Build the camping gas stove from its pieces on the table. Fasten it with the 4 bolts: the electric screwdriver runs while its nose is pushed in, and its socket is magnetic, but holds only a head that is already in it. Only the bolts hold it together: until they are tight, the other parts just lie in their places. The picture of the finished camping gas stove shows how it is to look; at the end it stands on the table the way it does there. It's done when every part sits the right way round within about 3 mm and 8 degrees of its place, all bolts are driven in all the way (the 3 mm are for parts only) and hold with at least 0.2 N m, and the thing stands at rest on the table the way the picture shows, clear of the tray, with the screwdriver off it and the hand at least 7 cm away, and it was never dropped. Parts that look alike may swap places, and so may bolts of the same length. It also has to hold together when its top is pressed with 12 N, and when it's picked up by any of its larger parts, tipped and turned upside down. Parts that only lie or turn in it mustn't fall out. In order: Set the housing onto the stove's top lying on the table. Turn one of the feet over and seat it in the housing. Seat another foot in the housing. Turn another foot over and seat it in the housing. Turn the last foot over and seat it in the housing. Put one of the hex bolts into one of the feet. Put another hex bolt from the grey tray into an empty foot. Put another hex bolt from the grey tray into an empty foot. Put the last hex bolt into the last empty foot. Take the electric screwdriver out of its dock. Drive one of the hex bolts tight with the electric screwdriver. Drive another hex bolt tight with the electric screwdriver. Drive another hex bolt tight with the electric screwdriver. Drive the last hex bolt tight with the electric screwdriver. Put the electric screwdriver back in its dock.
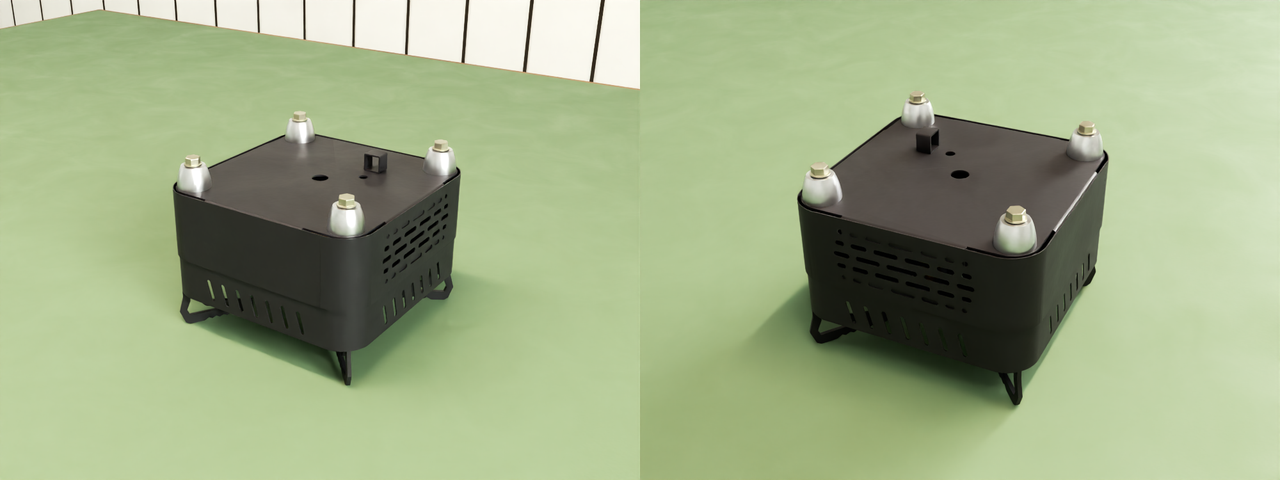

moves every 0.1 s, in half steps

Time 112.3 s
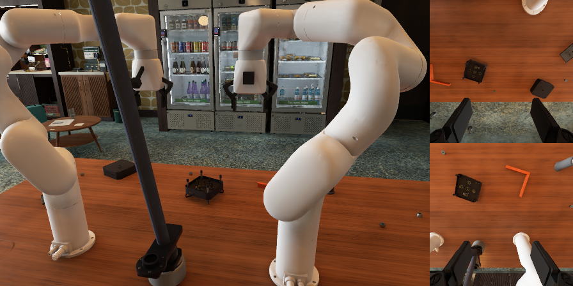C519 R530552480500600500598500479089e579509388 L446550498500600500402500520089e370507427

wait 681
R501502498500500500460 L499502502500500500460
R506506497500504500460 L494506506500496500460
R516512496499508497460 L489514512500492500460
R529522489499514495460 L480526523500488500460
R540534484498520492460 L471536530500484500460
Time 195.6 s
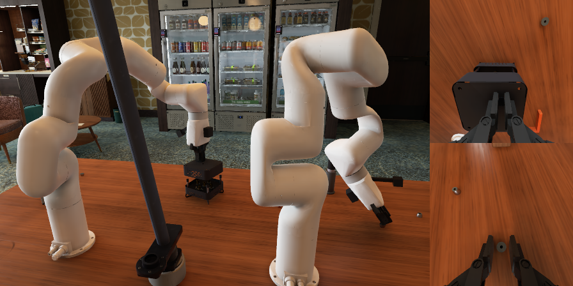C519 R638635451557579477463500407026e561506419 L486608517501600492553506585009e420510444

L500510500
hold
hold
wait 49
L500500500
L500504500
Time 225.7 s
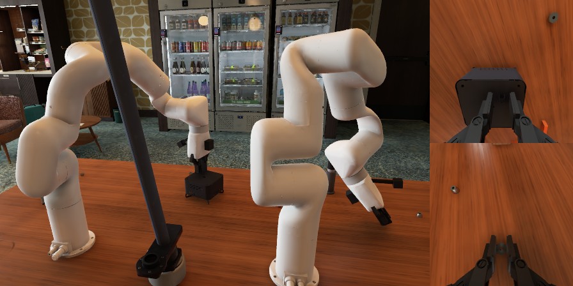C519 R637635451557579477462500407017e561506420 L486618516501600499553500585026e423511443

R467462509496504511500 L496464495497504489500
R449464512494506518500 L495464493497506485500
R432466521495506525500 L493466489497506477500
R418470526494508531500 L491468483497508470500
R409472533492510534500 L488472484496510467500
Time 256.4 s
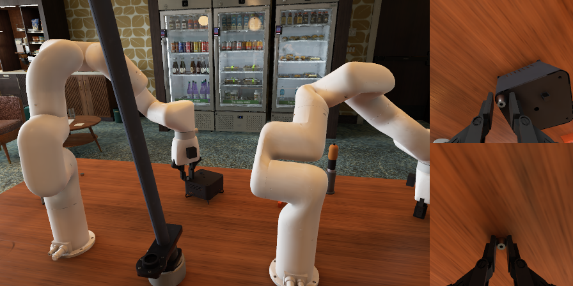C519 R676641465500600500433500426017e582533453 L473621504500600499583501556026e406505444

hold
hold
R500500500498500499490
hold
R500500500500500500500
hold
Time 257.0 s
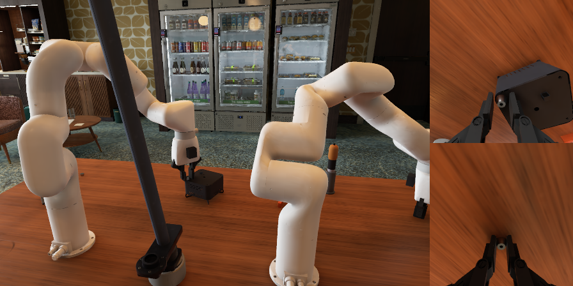C519 R676641465500600500433500426016e582533453 L473621504500600499583501556026e406505444

hold
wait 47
L499498502
R500494500 L500494500
R498488499 L499486502
R495478501500498500500 L495478501
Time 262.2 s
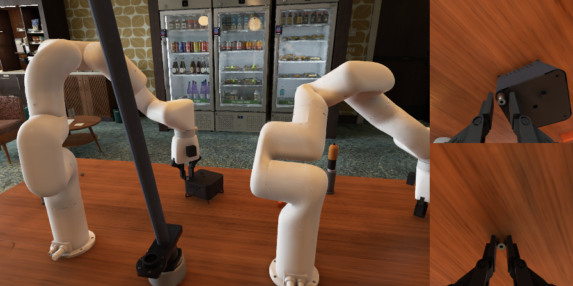C519 R676639465500600500433500426016e582532452 L473619504500600499583500556026e405505444

R486472501500496500500 L485472505
R471466506500492500500 L470468512
R454468508499490502500 L454468520
R435472513500484500500 L435470525
R421478512500480500500e441456475 L419478527
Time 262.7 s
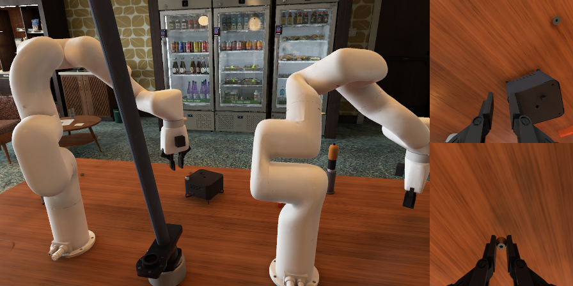C519 R664631467500600500442500419016e573523448 L461610509500600500583500556026e394504442

R409484514499478502500 L411482534
R401486514499476502500 L411484534e445502491
R397486514498476499500 L408484535
R399490515498476499500 L413488530
R401488514499476502500e463462428 L426488528
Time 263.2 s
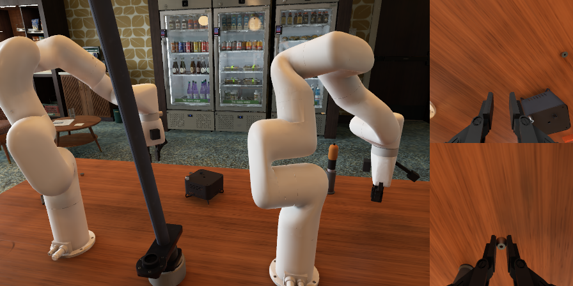C519 R637627471501600500461500408016e558511433 L437606518500600499583500556026e380504438

R404488514499476502500 L440490523
R417490512500478500500 L462494513
R423498509499482502500 L476496509
R428498509498484503500e565494392 L489498503
R419492513499480502500 L492498502
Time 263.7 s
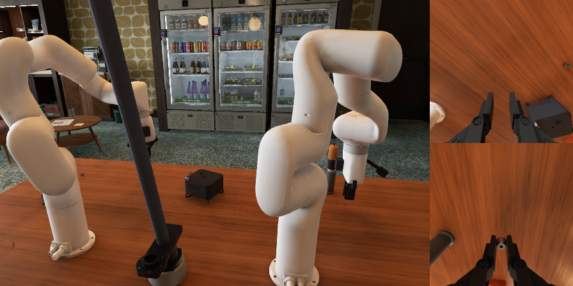C519 R615626474500600500479500402016e565504406 L428605521500600499583500556026e376505437

R407480520501474498500
R401484514500474500500 L500500500
R401486514500476500500
R400486513499476502500
R397486514499474502500
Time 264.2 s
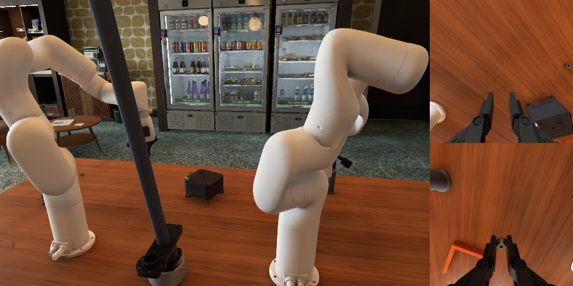C519 R588622478501600500503500400016e570506390 L428605521500600499583501556026e376505436

R399486515499474502500
R400488513500476500500
R397486514500474500500
R397488514499474502500
R399488515499476502500
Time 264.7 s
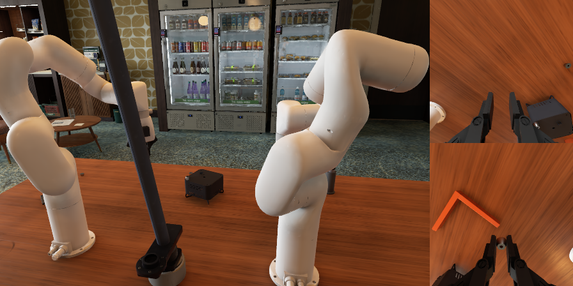C519 R560618481501600500527500404016e571507389 L428605521500600499583501556026e376505436

R399490515499476502500e501496526
R400488516500476500500
R402488517500476500500
R402488517501476503500
R399488518501474503500
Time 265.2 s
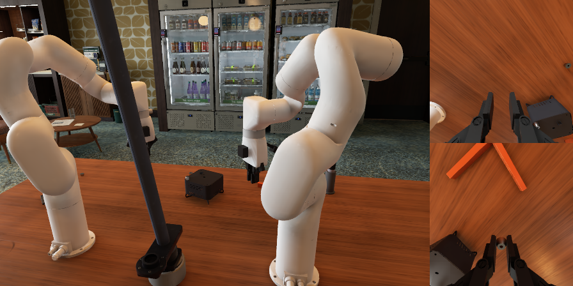C519 R533615486500600500548500412016e568505398 L428605521500600499583501556026e376505436

R399486515500474500500
R397486514500474500500
R401488514502476501500
R404490514501476503500
R409494514499478502500
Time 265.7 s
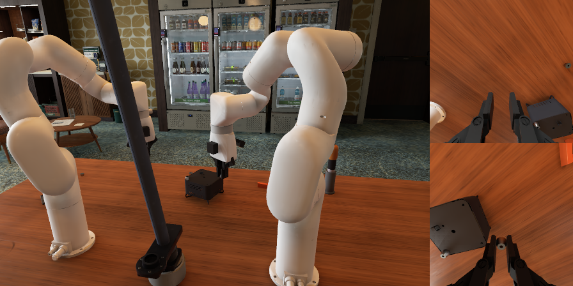C519 R505612489500600500567500426016e556503407 L428605521500600499583501556026e376505436

R426502512500482500500
R446512510500486500500
R461520507502490501500
R479526504
R492526502502498501500
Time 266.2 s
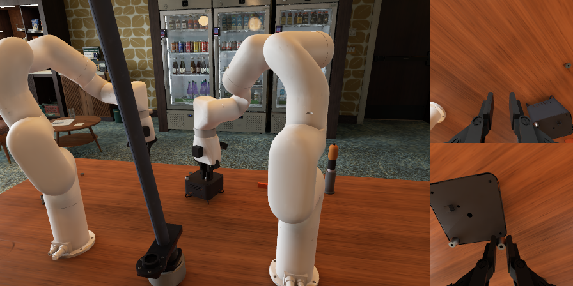C519 R494616491501600500574500433016e544505413 L428605521500600499583501556026e376505436

R500522500
R500514500
R502506501
R500502500
hold
hold
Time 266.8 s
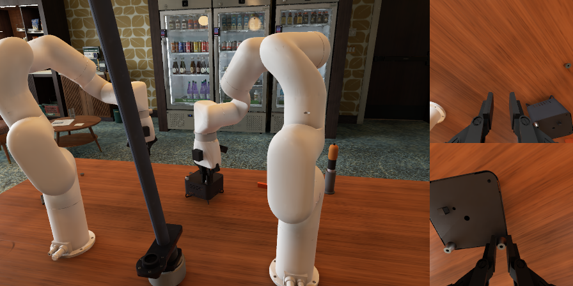C519 R494619491500600500574500433016e542505414 L428605521500600499583501556026e376505436

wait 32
R502502501
R502504501
R502508501
R500508500
R500506500
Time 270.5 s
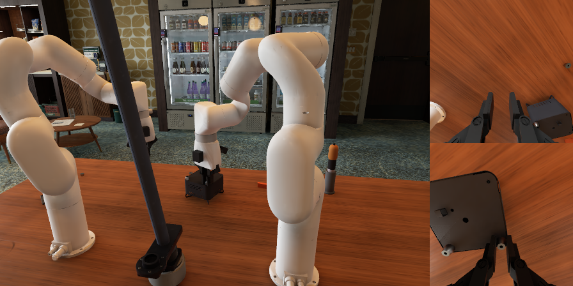C519 R494620492500600500574500433016e542505415 L428605521500600499583501556026e376505436

R499502502500500500514
R499502502500500500510
hold
hold
hold
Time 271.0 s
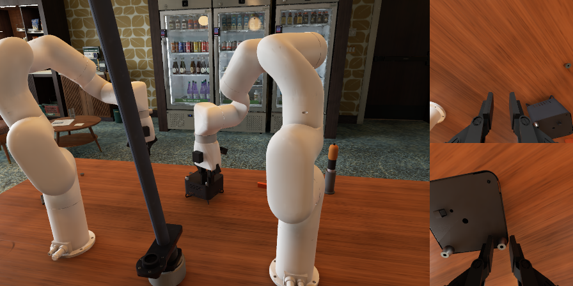C519 R494621492500600500574500433027e541505415 L428605521500600499583501556026e376505436

hold
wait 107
L502500501
R500494500 L505502503498502499500
R500488500 L511506509497502498500
R499480502499500502500 L520512517491500495500
